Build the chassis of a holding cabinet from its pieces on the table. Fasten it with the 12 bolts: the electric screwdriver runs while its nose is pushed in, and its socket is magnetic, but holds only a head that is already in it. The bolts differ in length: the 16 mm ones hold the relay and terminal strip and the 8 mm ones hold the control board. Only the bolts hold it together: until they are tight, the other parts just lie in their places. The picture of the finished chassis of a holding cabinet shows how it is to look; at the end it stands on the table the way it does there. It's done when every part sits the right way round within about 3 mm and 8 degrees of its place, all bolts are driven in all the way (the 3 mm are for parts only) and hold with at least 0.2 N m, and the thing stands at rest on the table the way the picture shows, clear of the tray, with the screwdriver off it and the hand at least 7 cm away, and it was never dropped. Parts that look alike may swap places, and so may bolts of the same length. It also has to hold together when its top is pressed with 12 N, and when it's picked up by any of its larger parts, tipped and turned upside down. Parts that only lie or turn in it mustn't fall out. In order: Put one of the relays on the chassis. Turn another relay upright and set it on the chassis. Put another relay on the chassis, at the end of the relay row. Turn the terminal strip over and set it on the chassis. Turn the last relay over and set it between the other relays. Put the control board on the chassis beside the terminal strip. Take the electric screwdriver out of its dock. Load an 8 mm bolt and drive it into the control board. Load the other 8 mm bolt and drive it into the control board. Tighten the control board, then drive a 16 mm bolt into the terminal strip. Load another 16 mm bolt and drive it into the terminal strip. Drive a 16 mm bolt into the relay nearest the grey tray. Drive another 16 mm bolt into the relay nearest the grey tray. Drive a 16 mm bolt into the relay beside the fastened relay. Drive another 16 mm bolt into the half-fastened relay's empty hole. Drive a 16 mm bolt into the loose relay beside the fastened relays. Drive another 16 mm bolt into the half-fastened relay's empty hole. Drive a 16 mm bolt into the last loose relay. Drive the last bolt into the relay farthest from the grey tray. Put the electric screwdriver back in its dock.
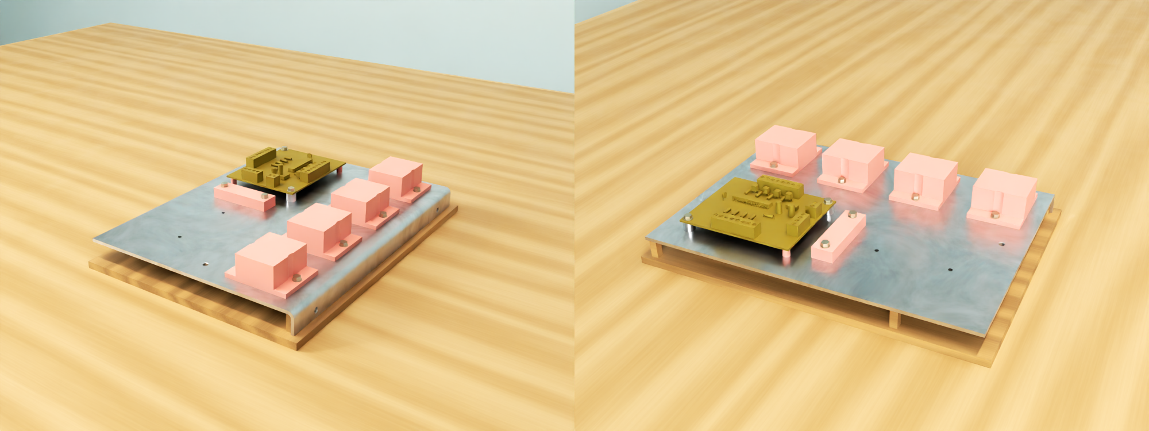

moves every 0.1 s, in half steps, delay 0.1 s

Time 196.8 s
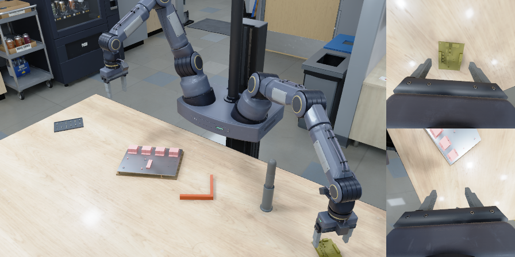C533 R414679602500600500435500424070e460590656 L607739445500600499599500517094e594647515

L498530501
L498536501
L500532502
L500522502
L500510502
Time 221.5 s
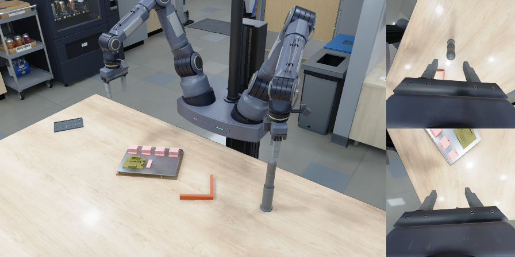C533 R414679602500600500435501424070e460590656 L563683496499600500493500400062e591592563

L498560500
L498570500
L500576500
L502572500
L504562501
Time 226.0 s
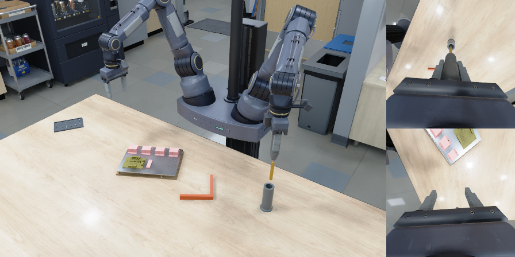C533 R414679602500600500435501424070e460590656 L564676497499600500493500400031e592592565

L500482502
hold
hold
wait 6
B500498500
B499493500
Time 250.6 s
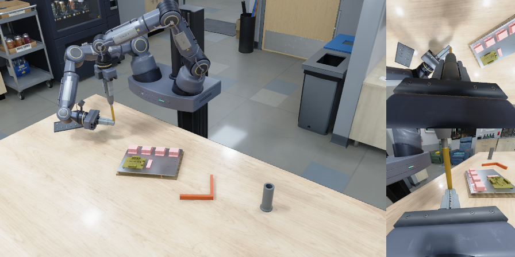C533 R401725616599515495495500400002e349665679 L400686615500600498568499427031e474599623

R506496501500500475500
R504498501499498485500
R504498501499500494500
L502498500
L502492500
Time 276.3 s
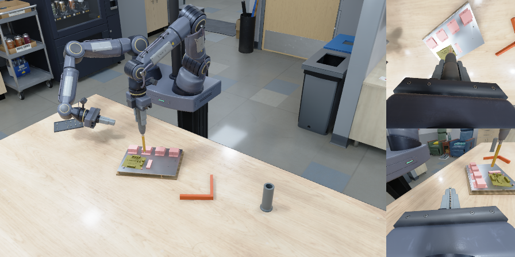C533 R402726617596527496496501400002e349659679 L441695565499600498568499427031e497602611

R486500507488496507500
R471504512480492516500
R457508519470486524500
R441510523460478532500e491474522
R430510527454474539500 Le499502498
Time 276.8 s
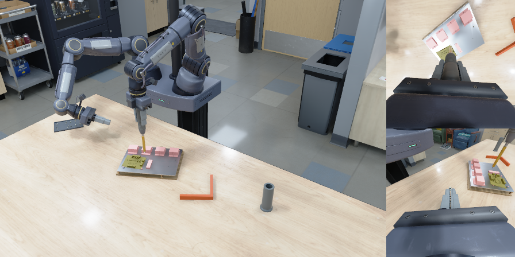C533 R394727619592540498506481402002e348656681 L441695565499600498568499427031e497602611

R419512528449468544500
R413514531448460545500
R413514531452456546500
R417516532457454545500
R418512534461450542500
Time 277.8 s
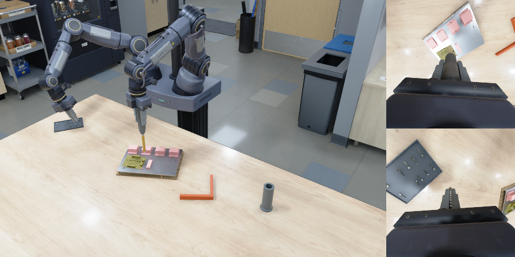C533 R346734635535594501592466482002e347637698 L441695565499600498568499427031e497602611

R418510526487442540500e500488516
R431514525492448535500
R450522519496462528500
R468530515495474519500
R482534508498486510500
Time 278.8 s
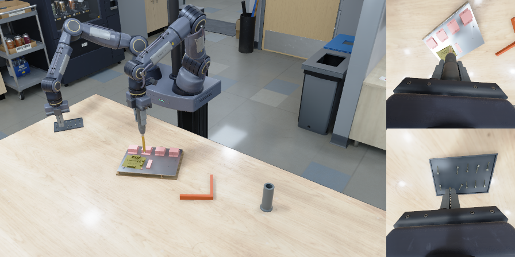C533 R326745642500600501594500533002e346637700 L441695565499600498568499427031e497602611

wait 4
R502500500
R501504502
R500508502
R500508500
R502508500
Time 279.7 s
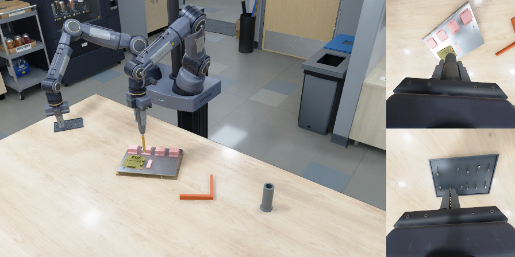C533 R325746642500600501594500533002e346638700 L441695565499600498568499427031e497602611

R502508500
R501508502
R501506502
hold
hold
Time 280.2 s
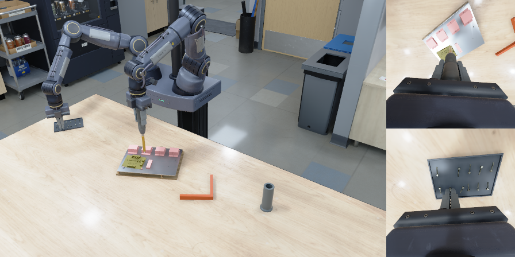C533 R325749642500600501594500533002e345640699 L441695565499600498568499427031e497602611

hold
hold
hold
R501498502500500500514
R501498502500500500508
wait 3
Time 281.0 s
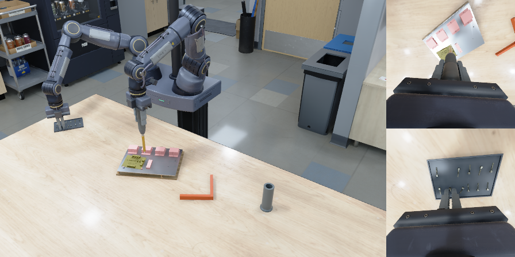C533 R325749642500600501594500533013e345640699 L441695565499600498568499427031e497602611

hold
hold
hold
hold
hold
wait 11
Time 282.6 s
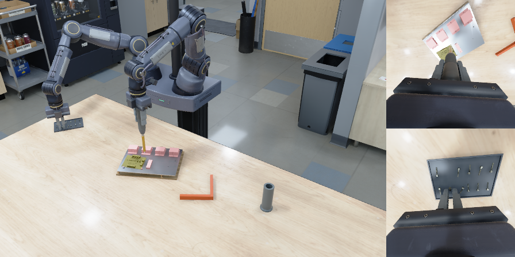C533 R325749642500600501594500533009e345640699 L441695565499600498568499427031e497602611

hold
hold
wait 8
R502494500 L502494500
R502488500 L502490500
R500472500 L502488500
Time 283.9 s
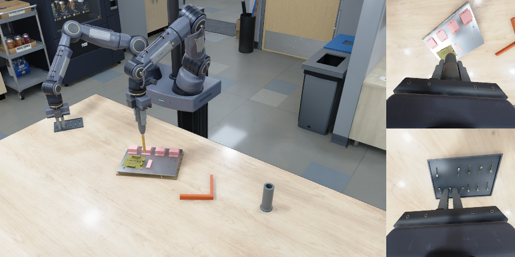C533 R326748642500600501594500533009e345640699 L441694565499600498568499427031e497602611

R500456500 L503486503
R500446500 L503484503
R500446502 L501486502
R501456502e505482514 L500490502
R501470502
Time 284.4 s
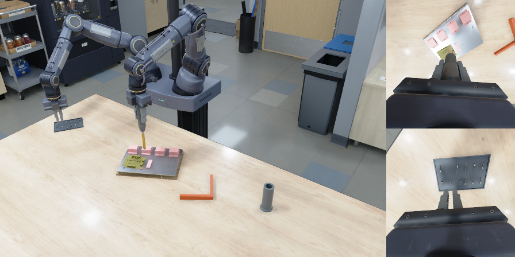C533 R325736642500600501594500533009e347633702 L442691565499600498568499427031e498601612

R500484502
R501494502
hold
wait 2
B501501500
B504508500
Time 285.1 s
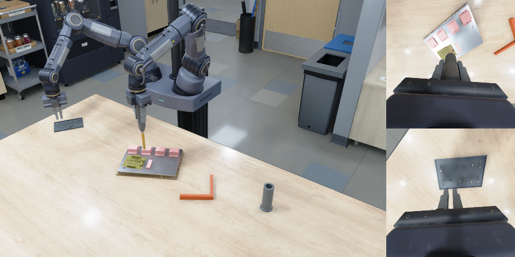C533 R325734642500600501594500533009e348631703 L442691565499600498568499427031e498601612

B511521500
B518534500
B522541500
B521540499
B517532499
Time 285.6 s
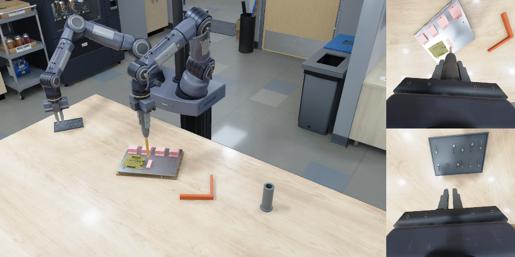C533 R332734628500600501594500533009e354631690 L448691552499600498568499427031e504601599

B510518500
hold
hold
hold
hold
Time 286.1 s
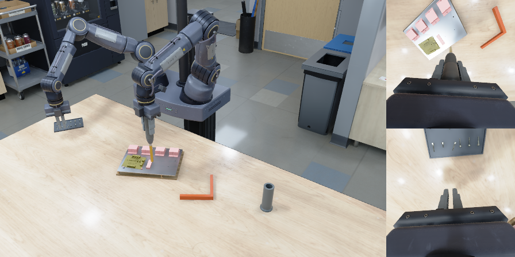C533 R336734620500600501594500533009e358631681 L452691543499600498568499427031e509601590

hold
hold
hold
hold
hold
hold
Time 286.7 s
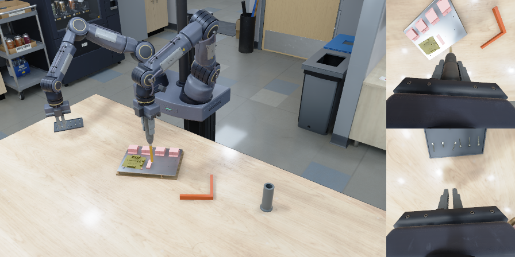C533 R336734620500600501594500533009e358631681 L452691543499600498568499427031e508601590

hold
hold
hold
hold
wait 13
R502498500500500500503
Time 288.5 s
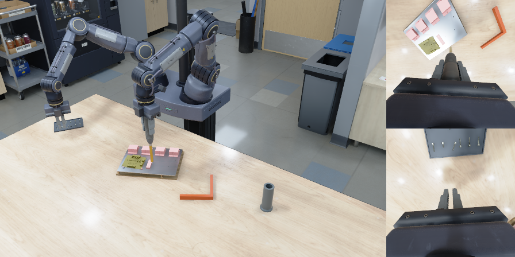C533 R336734620500600501594500533009e358631681 L452691543499600498568499427031e508601590

R507498497500504500500 L506494501
R514496491500510500511 L512490503
R531496483500518500500 L523482505
R547498476500528500513 L537474511
R564496464500540500500 L552464516
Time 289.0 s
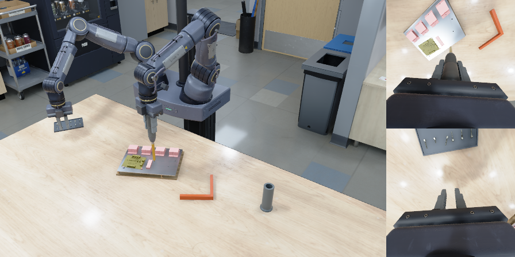C533 R340733617500600501597499523027e360630679 L455689544499600498568499427031e510600591

R576496454502550500512 L563456519
R582492449502552500500 L568452518
R584488448502554500513 L566450515502500499500
R584488448500556500500 L558456514
R591492445500558500514e542492444 L551462512
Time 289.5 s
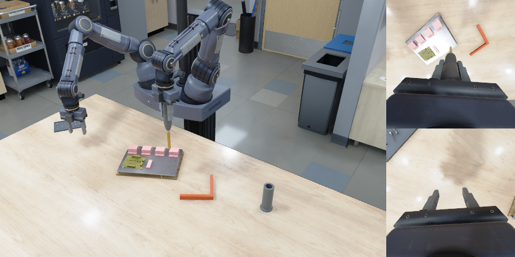C533 R361732604500600502597500476058e368625666 L472677548499600498568499427031e522594602

R590490447502558500500 L537472509
R586486446502560500511 L523482505
R585486446500558500500 L512490503
R585488444500558500507
R589490445502560500500
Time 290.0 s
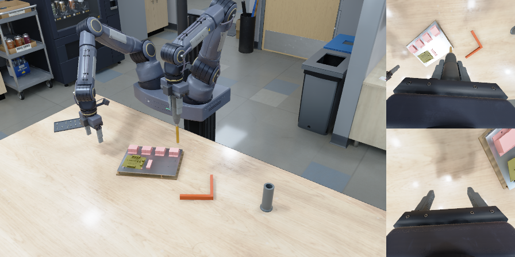C533 R385729588501600503570501428089e382622650 L479672549499600499568499427031e527592608

R592492448501560502503
R590494447500558502500e563510451
R585492446500558502500
R585492446502556500500
R582492447500554500500
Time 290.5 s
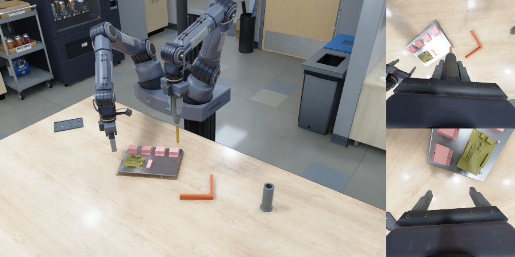C533 R410727573500600504521504402093e400624637 L479672549500600499568499427031e527592609

R574500454500548502500
R566508464500542502505
R551516475500532500500
R537518482500524500500
R519518490500512500500
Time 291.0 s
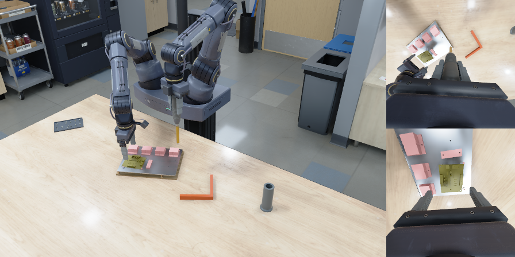C533 R428729562501600505482505402098e416630627 L479672549499600499568499427031e527592608

R509516498498504500497
R501508502
R499502504
R499498504500500500500
hold
R500498502
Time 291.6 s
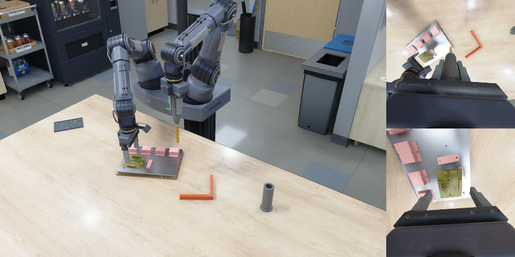C533 R430732561501600504478504403095e418633625 L479672549499600499568499427031e527592609

hold
hold
hold
hold
hold
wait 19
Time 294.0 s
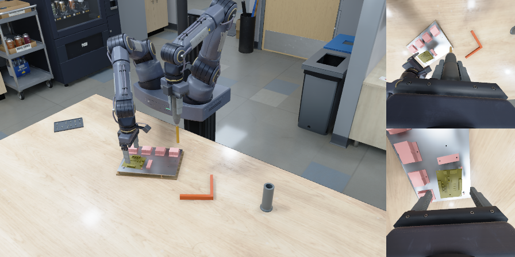C533 R430732561501600504478504403095e419633625 L479672549499600499568499427031e527592608

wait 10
R500498502500500500496
R501498502502500499500
R502498500505502497491
R502498500507502497500
R502498500509502498496
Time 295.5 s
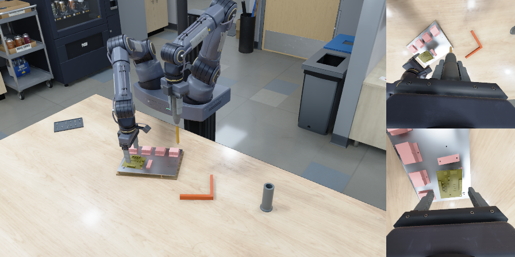C533 R430732561502600506477506403086e418634625 L479672549499600499568499427031e527592608

R500500500507502497500
R500500500506502499500
hold
R500498502500500500500
hold
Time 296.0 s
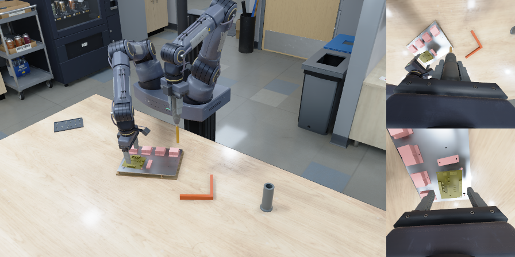C533 R430732560503599512476513404082e419639623 L479672549499600499568499427031e527592609

hold
hold
hold
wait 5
R499502504
R499508504
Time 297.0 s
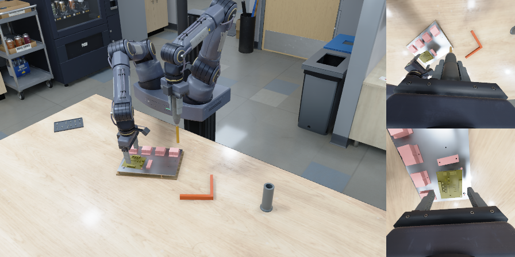C533 R430732560503599512476512404082e419639623 L479672549499600499568499427031e527592608

R501516506
R503520507
R503518507
R501510504
hold
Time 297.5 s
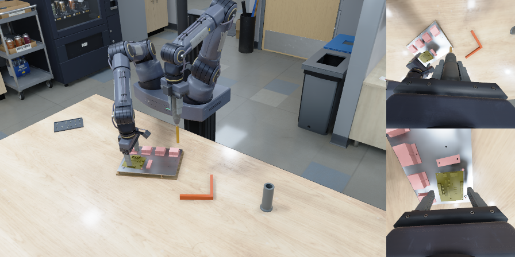C533 R430737561503599512476513404082e419640622 L479672549499600499568499427031e527592608

hold
R500498502
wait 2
R499500504
R501504504
R501506504
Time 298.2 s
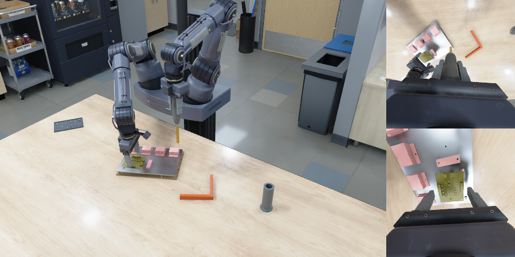C533 R430737561503599512476512404082e419641622 L479672549499600499568499427031e527592609

R501508504
R499508504
R499508504
R499508504
R499510504
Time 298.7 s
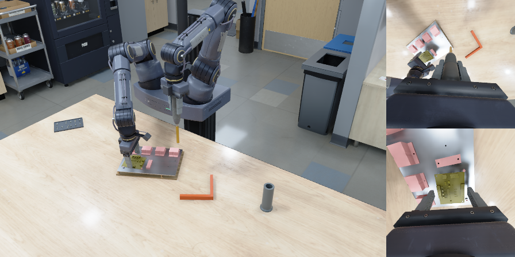C533 R431740562503599512476512404082e419642622 L479672549499600499568499427031e527592608

R499510504
R501508504
R501504504
hold
hold
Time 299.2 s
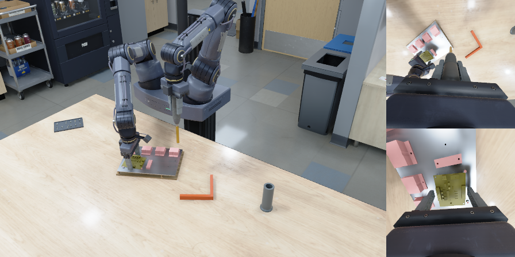C533 R431742562503599512476512404082e419643621 L479672549499600499568499427031e527592608

hold
hold
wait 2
R500500502500500500460
R500500502500500500460
R500500502500500500460
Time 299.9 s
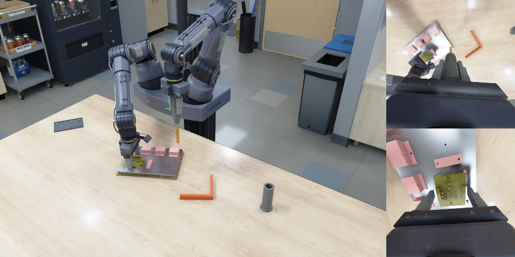C533 R431742562503599512476512404081e419643621 L479672549499600499568499427031e527592608

R499500504500500500460
R501500504500500500490
R499500504500500500490
R499500504500500500490
R499500504500500500490
hold
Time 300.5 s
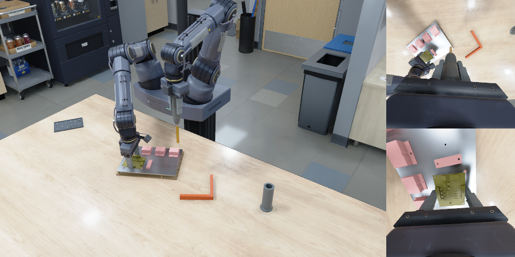C533 R431742562503599512476512404069e419643621 L479672549499600499568499427031e527592608

hold
hold
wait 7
R500494502
R501486502e494500501
R502472500498498500500
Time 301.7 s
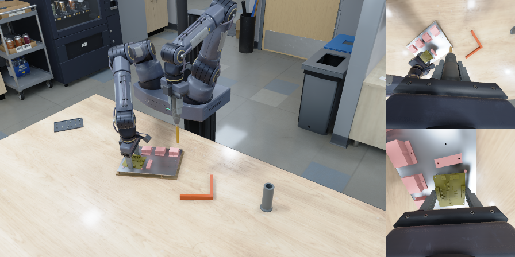C533 R431742562503599512476512404069e419643621 L479672549499600499568499427031e527592608

R500462500496496501500
R500460498493494503500
R499464494491492502500
R497474493489490502500
R499486496487490503500
